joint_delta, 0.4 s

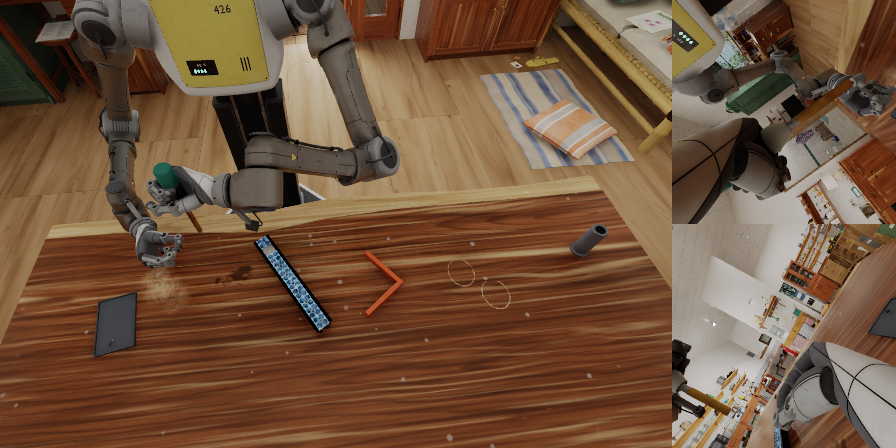R joints -14 25 -11 118 107 -21 14, 492 -145 146, 25 96 16, 97 -25 -3, 0, tips 19 44 122, 20 55 123, 7 48 72, -11 45 63. L joints 37 24 -33 120 98 -49 -126, 521 -131 340, 46 -89 -4, 89 46 3, 0, tips 22 -64 116, 22 -41 73, 6 -40 73, -10 -37 66. Torso joints 764. Base. Camera 954 203 869, -56 4 -83, 11 99 -2

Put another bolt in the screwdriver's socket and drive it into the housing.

R492443538480568422442500t499504498i500498499m500500500r500500500 L514450450464447522503500t501493495i500494489m501490492r499492494 B500500500
